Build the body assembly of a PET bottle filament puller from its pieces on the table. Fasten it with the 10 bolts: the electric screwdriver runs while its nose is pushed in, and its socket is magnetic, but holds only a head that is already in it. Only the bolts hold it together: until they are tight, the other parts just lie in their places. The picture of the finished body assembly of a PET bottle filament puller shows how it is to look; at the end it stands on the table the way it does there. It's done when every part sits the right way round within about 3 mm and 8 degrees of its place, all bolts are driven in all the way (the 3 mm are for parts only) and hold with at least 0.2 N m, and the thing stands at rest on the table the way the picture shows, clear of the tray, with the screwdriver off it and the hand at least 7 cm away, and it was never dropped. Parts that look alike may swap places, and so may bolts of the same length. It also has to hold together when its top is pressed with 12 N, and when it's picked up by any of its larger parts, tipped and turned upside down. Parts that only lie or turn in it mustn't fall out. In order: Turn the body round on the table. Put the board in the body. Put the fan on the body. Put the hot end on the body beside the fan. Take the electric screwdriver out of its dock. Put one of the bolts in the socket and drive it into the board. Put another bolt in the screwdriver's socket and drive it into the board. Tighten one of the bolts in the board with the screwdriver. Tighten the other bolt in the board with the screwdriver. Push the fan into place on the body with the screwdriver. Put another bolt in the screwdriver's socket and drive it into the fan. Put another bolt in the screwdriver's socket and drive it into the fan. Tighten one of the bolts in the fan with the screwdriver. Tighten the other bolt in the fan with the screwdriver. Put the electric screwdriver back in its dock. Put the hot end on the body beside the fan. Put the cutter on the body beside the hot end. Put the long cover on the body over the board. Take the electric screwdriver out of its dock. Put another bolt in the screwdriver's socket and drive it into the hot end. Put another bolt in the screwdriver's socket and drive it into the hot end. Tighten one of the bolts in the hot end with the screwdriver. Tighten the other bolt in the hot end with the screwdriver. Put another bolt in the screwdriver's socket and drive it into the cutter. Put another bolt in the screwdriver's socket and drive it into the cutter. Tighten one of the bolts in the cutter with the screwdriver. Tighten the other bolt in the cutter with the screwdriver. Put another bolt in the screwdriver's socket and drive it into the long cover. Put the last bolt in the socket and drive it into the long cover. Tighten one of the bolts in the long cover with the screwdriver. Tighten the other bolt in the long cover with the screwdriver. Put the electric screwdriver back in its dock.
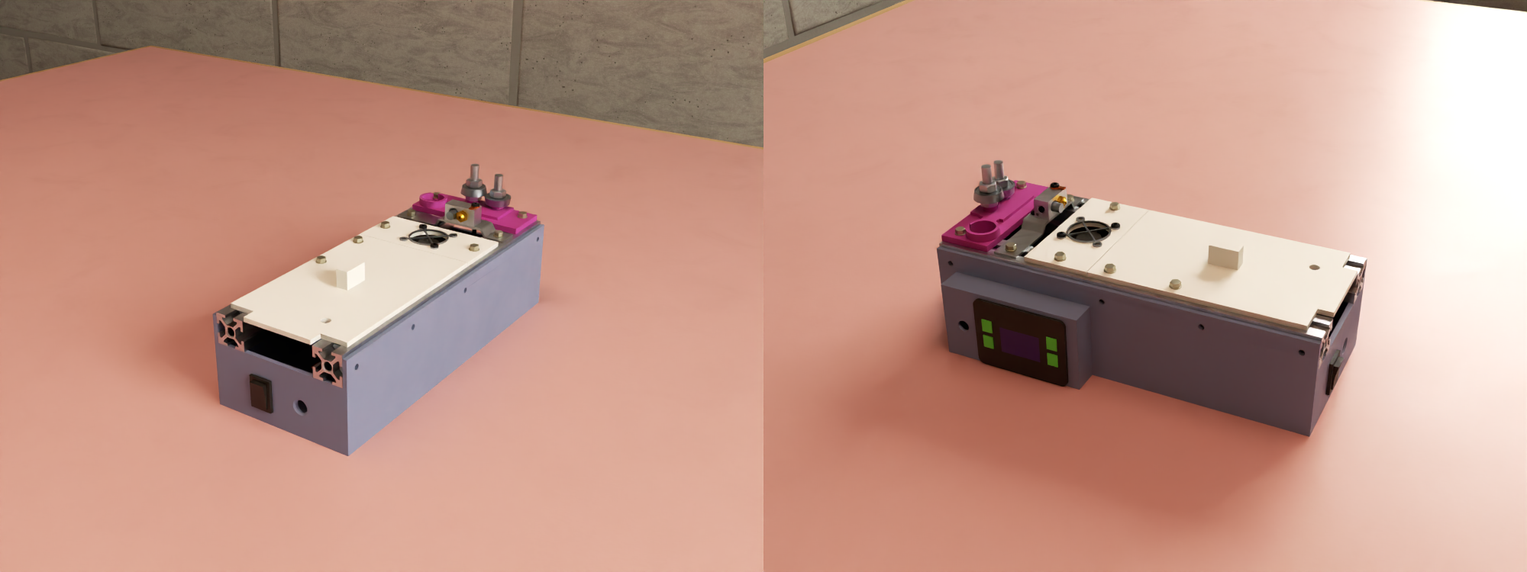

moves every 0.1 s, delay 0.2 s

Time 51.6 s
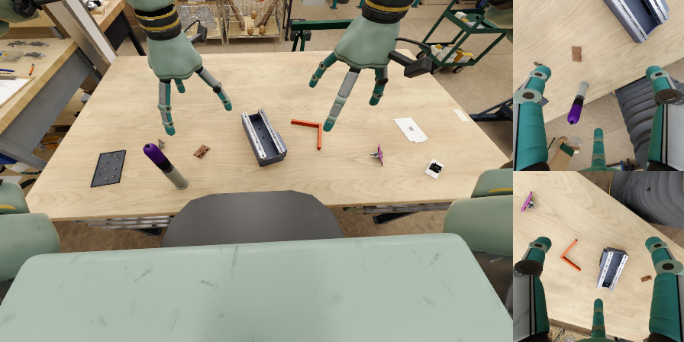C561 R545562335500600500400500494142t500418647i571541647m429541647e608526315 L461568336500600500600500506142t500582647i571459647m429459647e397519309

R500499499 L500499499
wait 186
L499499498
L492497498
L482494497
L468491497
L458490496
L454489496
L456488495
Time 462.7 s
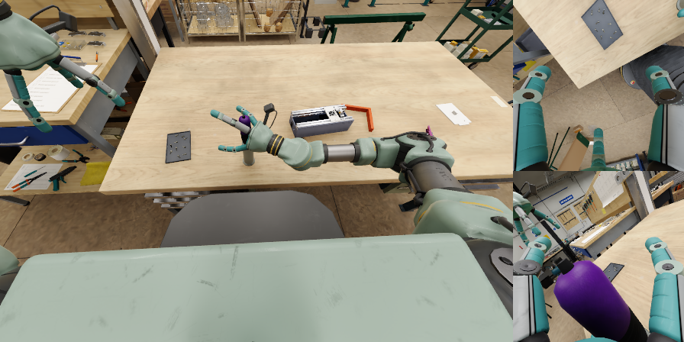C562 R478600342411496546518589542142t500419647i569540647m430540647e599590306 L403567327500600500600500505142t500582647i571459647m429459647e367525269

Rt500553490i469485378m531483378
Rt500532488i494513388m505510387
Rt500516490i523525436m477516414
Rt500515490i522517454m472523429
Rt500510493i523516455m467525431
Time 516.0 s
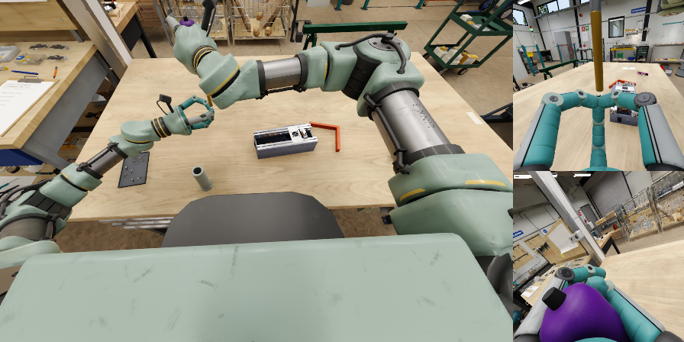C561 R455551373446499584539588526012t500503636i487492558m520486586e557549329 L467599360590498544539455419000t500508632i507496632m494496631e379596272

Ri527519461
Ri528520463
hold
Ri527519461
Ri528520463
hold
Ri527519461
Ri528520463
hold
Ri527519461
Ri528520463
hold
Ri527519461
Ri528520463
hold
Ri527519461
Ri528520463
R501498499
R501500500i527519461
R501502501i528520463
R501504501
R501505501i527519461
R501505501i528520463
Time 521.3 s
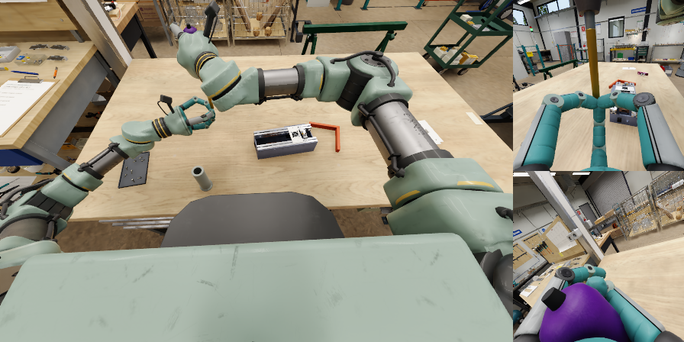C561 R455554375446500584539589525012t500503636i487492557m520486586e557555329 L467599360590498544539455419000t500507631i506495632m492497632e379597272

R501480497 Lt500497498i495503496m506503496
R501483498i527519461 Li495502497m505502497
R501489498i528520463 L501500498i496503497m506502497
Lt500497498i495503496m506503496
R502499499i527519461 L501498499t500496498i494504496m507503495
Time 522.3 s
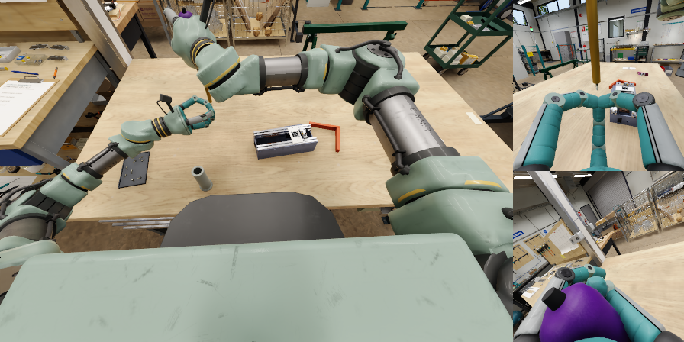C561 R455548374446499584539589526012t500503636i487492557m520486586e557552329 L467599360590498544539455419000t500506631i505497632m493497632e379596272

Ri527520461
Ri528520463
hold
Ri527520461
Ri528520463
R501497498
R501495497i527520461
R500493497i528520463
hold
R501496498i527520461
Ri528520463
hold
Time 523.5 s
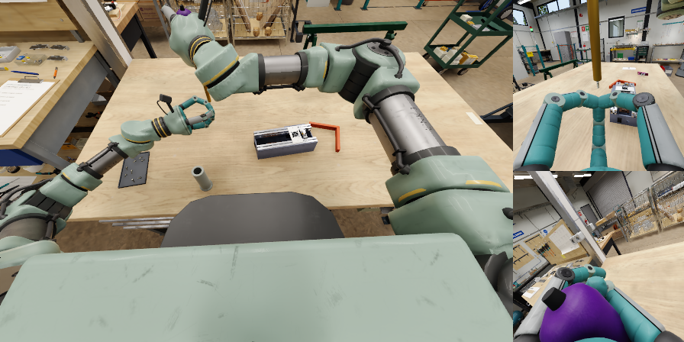C561 R454547374446499584539589526012t500503636i487492557m520486586e556551329 L467599360590498544539455419000t500506631i505497632m493497632e379596272

Ri527520461
Ri528520463
hold
Ri527520461
Ri528520463
hold
Ri527520461
Ri528520463
hold
Ri527520461
Ri528520463
hold
Ri527520461
Ri528520463
hold
Ri527520461
Ri528520463
hold
Ri527520461
Ri528520463
hold
Ri527520461
Ri528520463
hold
Ri527520461
Ri528520463
hold
Ri527520461
Ri528520463
hold
Ri526520461
Ri528520463
hold
Ri526520461
Ri528520463
hold
Ri526520461
Ri528520463
hold
Ri526520461
Ri528520463
hold
Ri526520461
Ri528520463
hold
Ri526520461
Ri528520463
hold
Ri526520461
Ri528520463
hold
Ri526520461
Ri528520463
hold
Ri526520461
Ri528520463
hold
Ri526520461
Ri528520463
hold
Ri526520461
R508498499i528520463
R519498500
R533498501i526520461
R545499502i528520463
R552506503499500500500 L507502499501501504500t500497498i495503496m506503496
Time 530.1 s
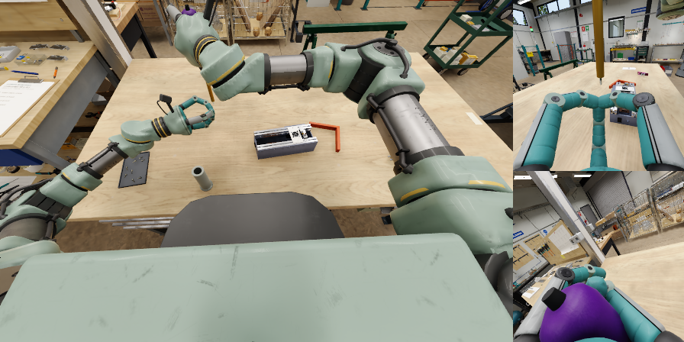C561 R458547374446499584539588526012t500503636i487492557m520486586e559551329 L467599360590498544539455419000t500506631i505497632m493497632e379596272

R555517503i526520461 L514506499502502508500t500500499i498501499m503501498e504497511
R553527503i528520463 L524512500503504515500t500505501i504498500m498498500
R552532502499500500500 L533518501503506520500t500505501i505497500m497497500
R551533502i526520461 L540522502504508525500t500504501i504497500
R552535502499500500500i528520463 L545525501505511527500
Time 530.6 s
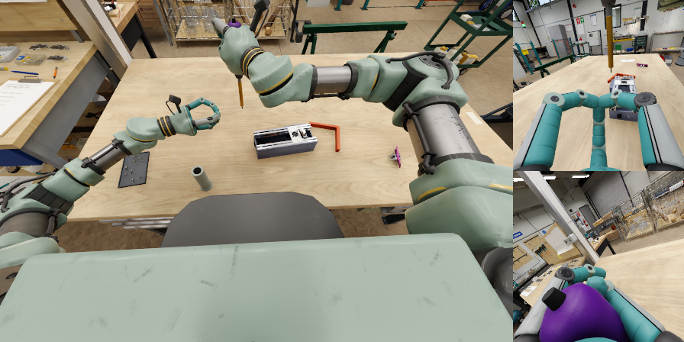C561 R481554376446499584538589525012t500503636i487492557m520487586e581555326 L473602360591508541541462417001t500509632i507496632m492496633e380595275

R552535502499500500500 L548527501505513527500
R551535501i526520461 L549528502504515527500
R549534501499500500500i528520463 L546526502503515525500
R545533502 L540523501503514522500
R534531502499500500500i526520461e524514478 L530518500502512516500
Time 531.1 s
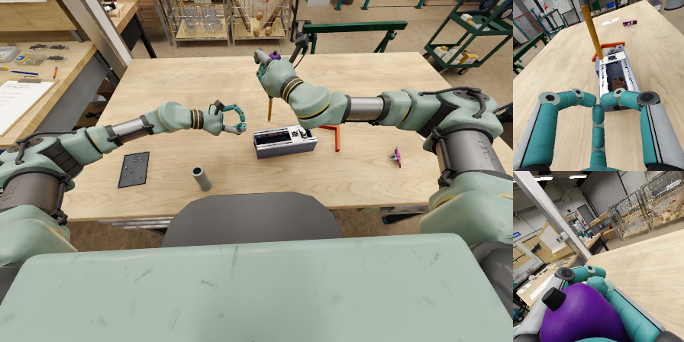C561 R504571377446500584538589525012t500503636i487492557m520486586e603565315 L493616360587541526535484408008t500512633i510494632m490494632e388580296

R520531501i528520464 L521512499501509511500
R507532500i528520463 L512506499500505507500
R500533500i526520462 L505502499
R498529500i528520464 L501500499500501501500
R499523499i528520463
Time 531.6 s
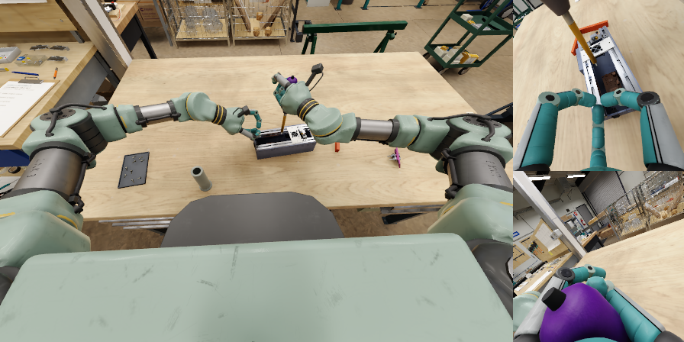C561 R515588378446500584537590524012t500503636i487492557m520487586e612576304 L504624361580559514523492403008t500512633i510494632m490494632e403572310

R500514498i526520462
Ri528520464
Ri528520463
Ri526520462
Ri528520464
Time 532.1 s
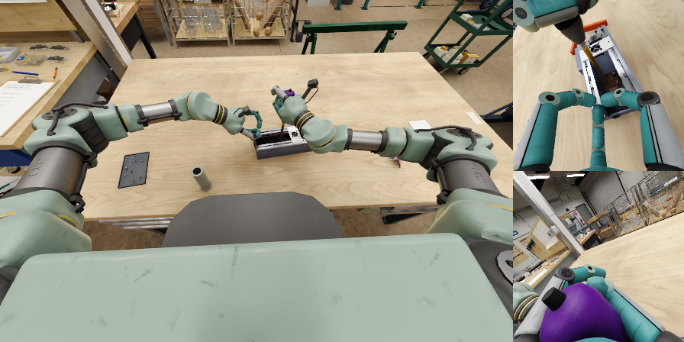C561 R515595378446500584537590524012t500503636i487492557m520487586e611580303 L504624361580559514522492403008t500512633i510494632m490494632e403572310

Ri528520463
Ri526520462
Ri528520464
Ri528520463
Ri526520462
Ri528520464
Ri528520463
Ri526520462
Ri528520464
Ri528520463
Ri526520462
Ri528520464
Ri528520463
Ri526520462
Ri528520464
Ri528520463
Ri526520462
Ri528520464
Ri528520463
Ri526520462
Ri528520464
Ri528520463
Ri526520462
Ri528520464
Ri528520463
Ri526520462
Ri528520464
Ri528520463
Ri526520462
Ri528520464
Ri528520463
Ri526520462
Ri528520464
Ri528520463
Ri526520462
Ri528520464
Ri528520463
Ri526520462
Ri528520464
R499500498i528520463
R499501498i526520462
R499503497i528520464
R500502497i528520463
R500502498i526520462
R500501498i528520464
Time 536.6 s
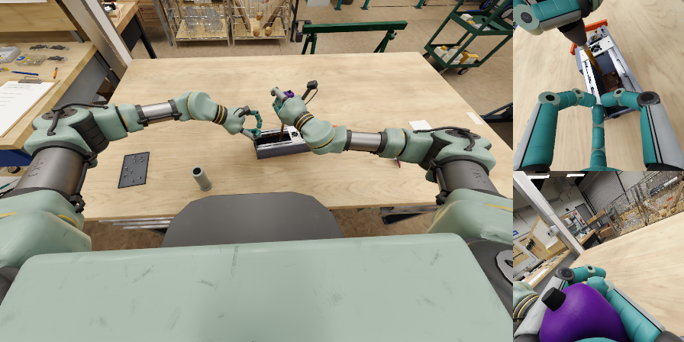C561 R515596377446500584537590524012t500503636i487492557m520487586e611581303 L504624361580559514522492403008t500512633i510494632m490494632e403572310

Ri528520463
R499499499i526520462
Ri528520464
Ri528520463
Ri526520462
Ri528520464
Ri528520463
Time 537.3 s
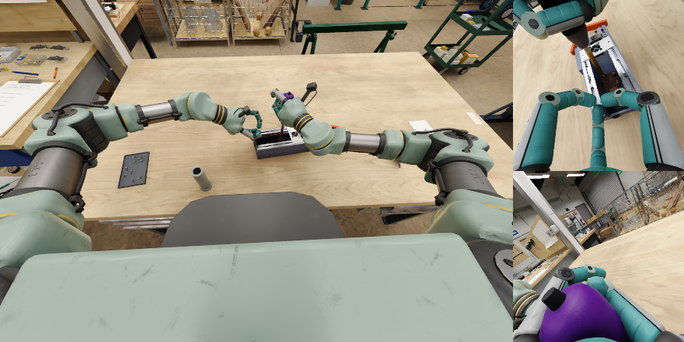C561 R515597377446500584537590524012t500503636i487492557m520487586e611582303 L504624361580559514522492403008t500512633i510494632m490494632e403572310

Ri526520462
Ri528520464
Ri528520463
Ri526520462
Ri528520464
Ri528520463
Ri526520462
Ri528520464
Ri528520463
Ri526520462
Ri528520464
Ri528520463
Ri526520462
Ri528520464
Ri528520463
Ri526520462
Ri528520464
Ri528520463
Ri526520462
Ri528520464
Ri528520463
Ri526520462
Ri528520464
Ri528520463
Ri526520462
Ri528520464
Ri528520463
Ri526520462
Ri528520464
R500499499i528520463
R500500499i526520462
R500501499i528520464
R500501498i528520463
Ri526520462
R500500499i528520464
Ri528520463
Ri526520462
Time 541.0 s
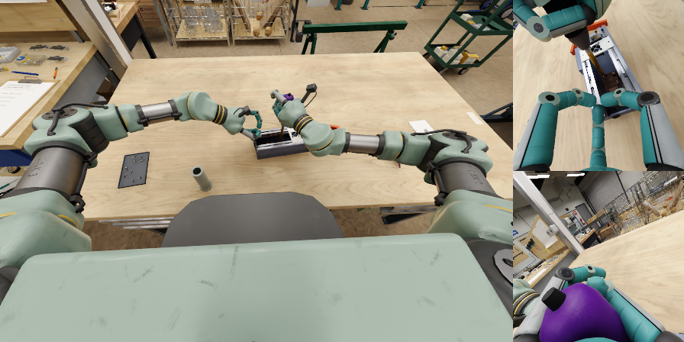C561 R515598377446500584537590524012t500503636i487492557m520487586e611583302 L504624361580559514522492403008t500512633i510494632m490494632e403572310

Ri528520464
Ri528520463
Ri526520462
Ri528520464
Ri528520463
Ri526520462
Ri528520464
Ri528520463
Ri526520462
Ri528520464
Ri528520463
Ri526520462
Ri528520464
Ri528520463
Ri526520462
Ri528520464
Ri528520463
Ri526520462
R500499499i528520464
Ri528520463
R499500499i526520462e498498503
Ri528520464
Ri528520463
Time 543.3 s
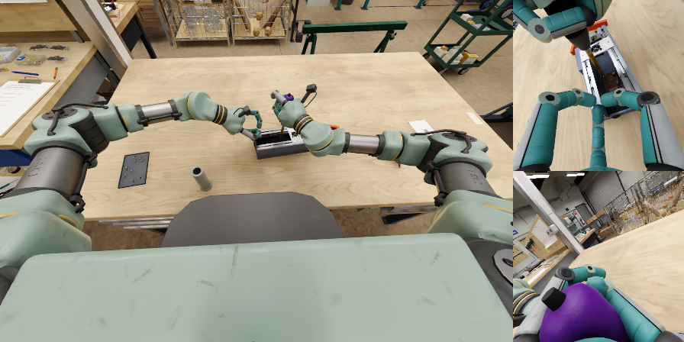C561 R515598377446500584537590524012t500503636i487492557m520487586e611583303 L504624361580559514522492403008t500512633i510494632m490494632e403572310

Ri526520462
Ri528520464
Ri528520463
Ri526520462
Ri528520464
Ri528520463
Ri526520462
Ri528520464
Ri528520463
Ri527520462
Ri528520464
Ri528520463
Ri527520462
Ri528520464
Ri528520463
Ri527520462
Ri528520464
Ri528520463
Ri527520462
Ri528520464
Ri528520463
Ri527520462
Ri528520464
Ri528520463
Ri527520462
Ri528520464
Ri528520463
Ri527520462
Ri528520464
Ri528520463
R500499499i527520462
R500498499i528520464
R501497500i528520463
Ri527520462
Ri528520464
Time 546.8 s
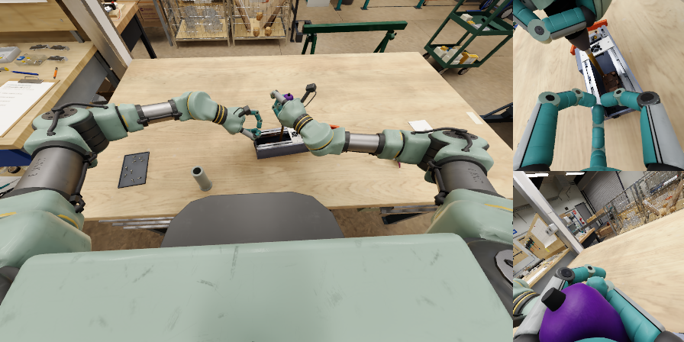C561 R515598378446501584538589524012t500503636i487492557m520487586e611582303 L504624361580559514522492403008t500512633i510494632m490494632e403572310

R500498499i528520463
Ri527520462
R500499499i528520464
R500500499i528520463
Ri527520462
Ri528520464
Ri528520463
Ri527520462
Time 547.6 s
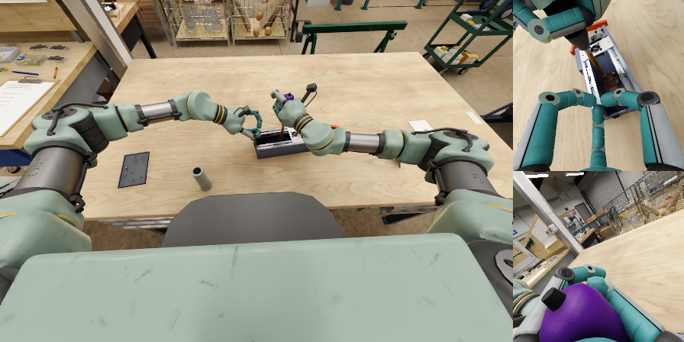C561 R516598378446500584538590523012t500503636i487492557m520487586e611582303 L504624361580559514522493403008t500512633i510494632m490494632e403572310

Ri528520464
Ri528520463
Ri527520462
Ri528520464
Ri528520463
Ri527520462
Ri528520464
Ri528520463
Ri527520462
Ri528520464
Ri528520463
Ri527520462
Ri528520464
Ri528520463
Ri527520462
Ri528520464
Ri528520463
Ri527520462
Ri528520464
Ri528520463
Ri527520462
Ri528520464
Ri528520463
Ri527520462
Ri528520464
Ri528520463
Ri527520462
Ri528520464
Ri528520463
Ri527520462
Ri528520464
R500498499i528520463
R500497500i527520462
Ri528520464
R499496499i528520463
R499497499i527520462
R499498499i528520464
R500499499i528520463
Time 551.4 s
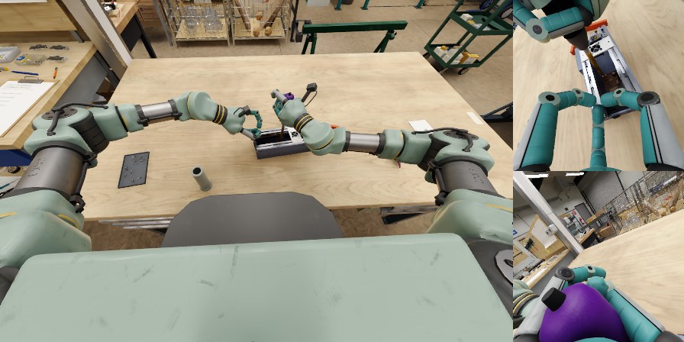C561 R516598378446500584538590524012t500503636i487492557m520487586e611582303 L504624361580559514522492403008t500512633i510494632m490494632e403572310

R500499498i527520462
R500500498i528520464
R500500499i528520463
Ri527520462
Ri528520464
Ri528520463
Ri527520462
Ri528520464
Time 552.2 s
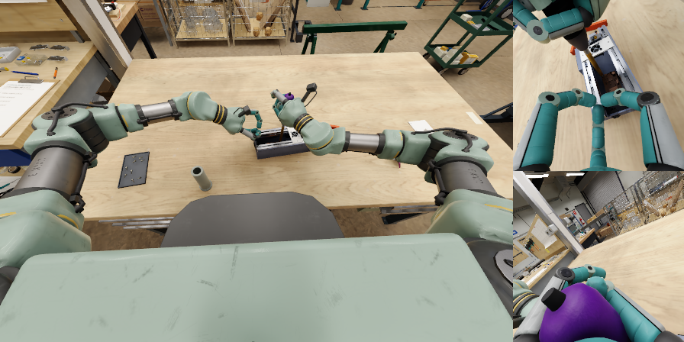C561 R516598378446500584538590524012t500503636i487492557m520487586e611582303 L504624361580559514522492403008t500512633i510494632m490494632e403572310

Ri528520463
Ri527520462
Ri528520464
Ri528520463
Ri527520462
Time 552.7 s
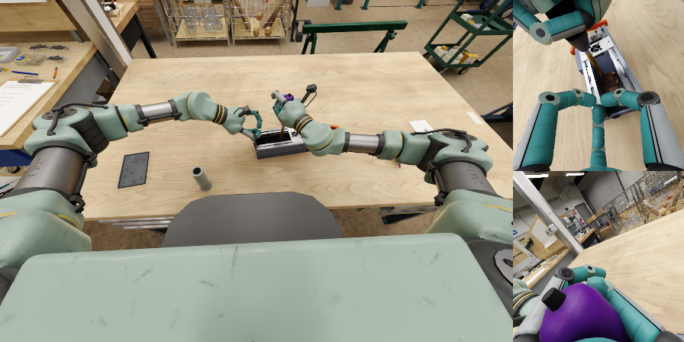C561 R516599378446500584537590524012t500503636i487492557m520487586e611582303 L504624361580559514522492403008t500512633i510494632m490494632e403572310

Ri528520464
Ri528520463
Ri527520462
Ri528520464
Ri528520463
Ri527520462
Ri528520464
Ri528520463
Ri527520462
Ri528520464
Ri528520463
Ri527520462
Ri528520464
Ri528520463
Ri527520462
Ri528520464
Ri528520463
Ri527520462
Ri528520464
Ri528520463
Ri527520462
Ri528520464
Ri528520463
Ri527520462
R499499499i528520464
Ri528520463
R498499499i527520462
R498499499i528520464
R499500499i528520463
Ri527520462
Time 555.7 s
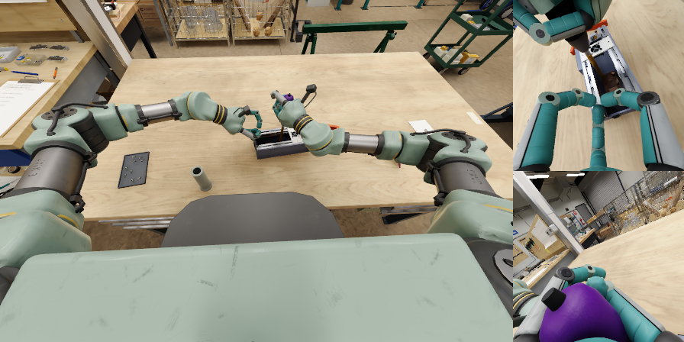C561 R516599378446500584537590524012t500503636i487492557m520487586e611583303 L504624361580559514522492403008t500512633i510494632m490494632e403572310

R500500498i528520464
Ri528520463
Ri527520462
R499500499i528520464
Ri528520463
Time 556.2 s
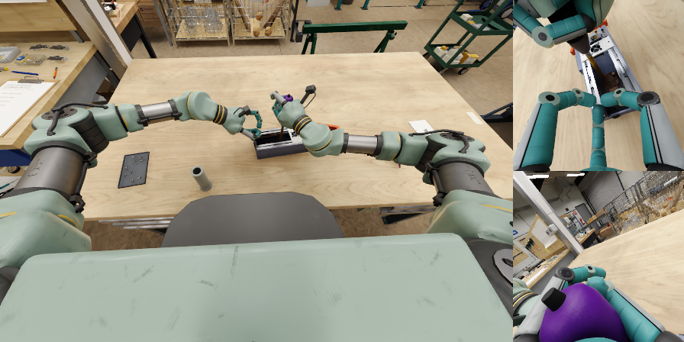C561 R515600378446500584537590524012t500503636i487492557m520487586e610583303 L504624361580559514522492403008t500512633i510494632m490494632e403572310

Ri527520462
R500499499i528520464
Ri528520463
Ri527520462
Ri528520464
Ri528520463
Ri527520462
Ri528520464
Ri528520463
Ri527520462
Ri528520464
Ri528520463
Ri527520462
Ri528520464
Ri528520463
Ri527520462
Ri528520464
Ri528520463
Ri527520462
Ri528520464
Ri528520463
Ri527520462
Ri528520464
Ri528520463
Ri527520462
Ri528520464
Ri528520463
Ri527520462
Ri528520464
Ri528520463
Ri527520462
Ri528520464
Ri528520463
R499499499i527520462
R498500500i528520464
R498501500i528520463
R498502500i527520462
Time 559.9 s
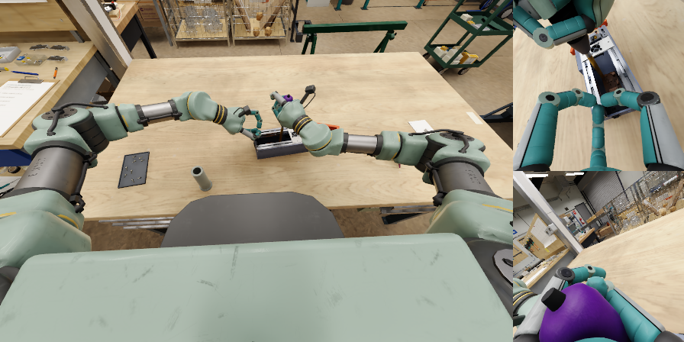C561 R515600378446500584538590524012t500503636i487492557m520487586e610583303 L504624361580559514522492403008t500512633i510494632m490494632e403572310

Ri528520464
R499501499i528520463
R500501499i527520462
R499502499i528520464
Ri528520463
Ri527520462
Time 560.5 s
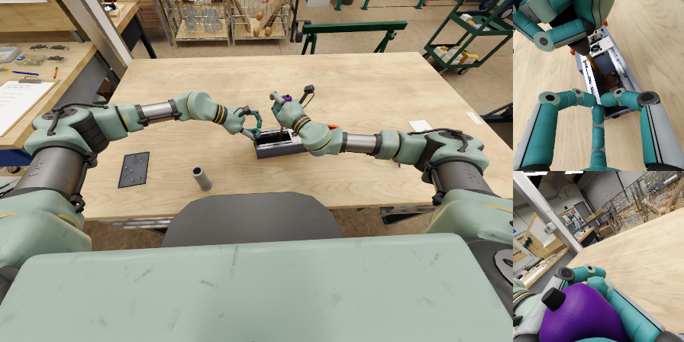C561 R515601379446501584538589523012t500503636i487492557m520487586e610583304 L504624361580559514522492403008t500512633i510494632m490494632e403572310

Ri528520464
Ri528520463
Ri527520462
Ri528520464
Ri528520463
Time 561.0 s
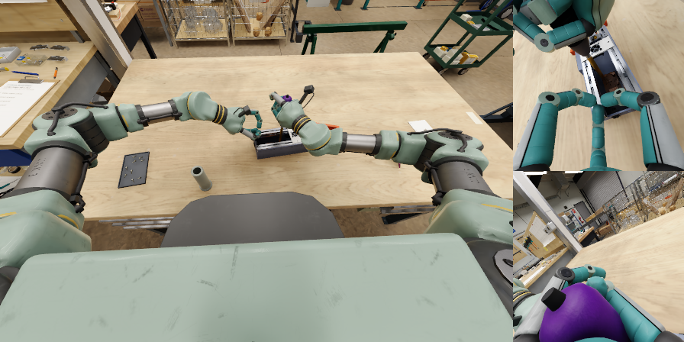C561 R515601379446502584539589523012t500503636i487492557m520487586e610583304 L504624361580559514522492403008t500512633i510494632m490494632e403572310

Ri527520462
Ri528520464
Ri528520463
Ri527520462
Ri528520464
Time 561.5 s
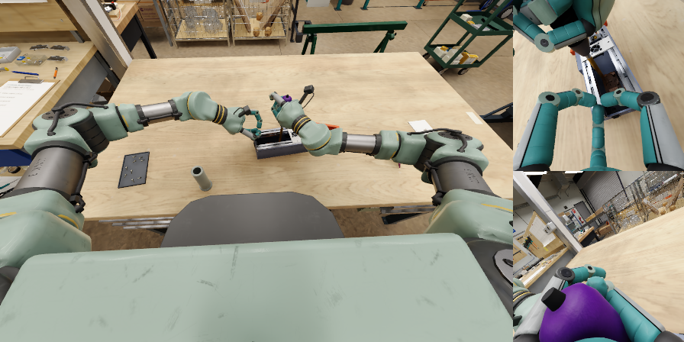C561 R515601379446502584539589523012t500503636i487492557m520487586e610583304 L504624361580559514522492403008t500512633i510494632m490494632e403572310

Ri528520463
Ri527520462
Ri528520464
Ri528520463
Ri527520462
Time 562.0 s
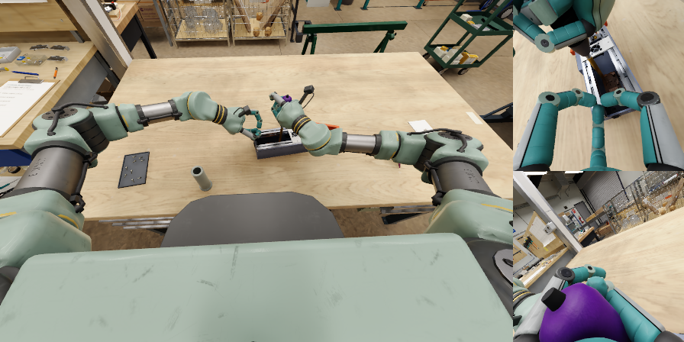C561 R515601379446502584539589523012t500503636i487492557m520487586e610583304 L504624361580559514522492403008t500512633i510494632m490494632e403572310

Ri528520464
Ri528520463
Ri527520462
Ri528520464
Ri528520463
Ri527520462
Ri528520464
Ri528520463
Ri526520462
Ri528520464
Ri528520463
Ri527520462
Ri528520464
Ri528520463
Ri527520462
Ri528520464
Ri528520463
Ri527520462
Ri528520464
Ri528520463
Ri527520462
Ri528520464
Ri528520463
Ri527520462
Ri528520464
Ri528520463
Ri527520462
Ri528520464
Ri528520463
Ri527520462
Ri528520464
Ri528520463
Ri527520462
Ri528520464
Ri528520463
R500501499i527520462
Ri528520464
Ri528520463
Ri527520462
Ri528520464
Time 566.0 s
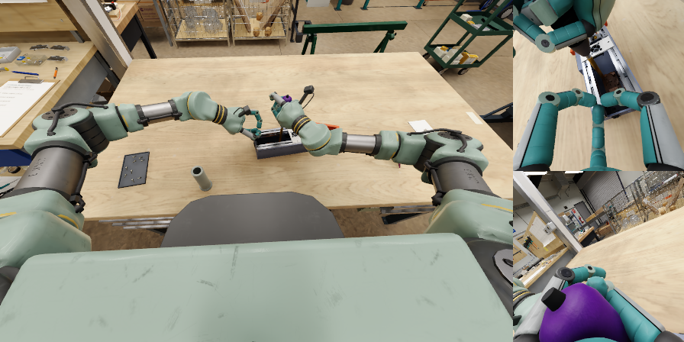C561 R515601379446502584538589523012t500503636i487492557m520487586e610583304 L504624361580559514522492403008t500512633i510494632m490494632e403572310

Ri528520463
Ri527520462
R500500499i528520464
R501499498i528520463
Ri527520462
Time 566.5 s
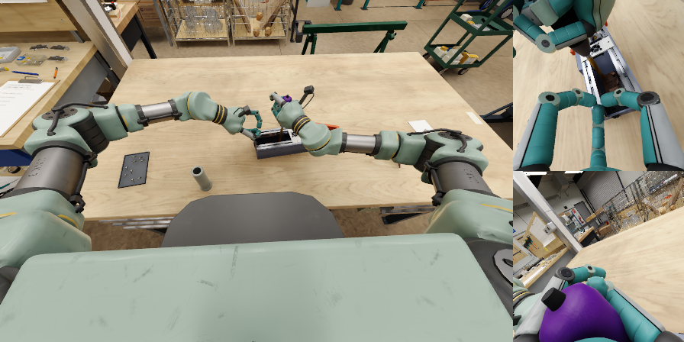C561 R515601379446502584538589523012t500503636i487492557m520487586e610583304 L504624361580559514522492403008t500512633i510494632m490494632e403572310

R501498498i528520464
R500493497i528520463
R500483496i527520462
R500480496i528520464
R500483497i528520463
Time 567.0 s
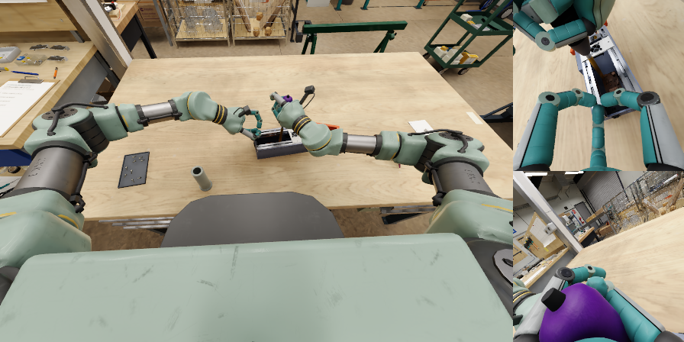C561 R515601379446501584538590523012t500503636i487492557m520487586e610583303 L504624361580559514522492403008t500512633i510494632m490494632e403572310

Ri527520462
Ri528520464
Ri528520463
Ri527520462
Ri528520464
